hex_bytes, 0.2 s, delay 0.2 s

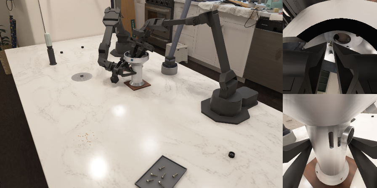R -28 481 1098, 95 13 -30, -30 1 -95, 60. L -42 417 1097, -45 80 -40, 84 22 -50, 12. Camera 565, 0 49 87, 100 0 0

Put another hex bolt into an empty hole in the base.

80080080080080080025A7B27ED7358168057F1D14
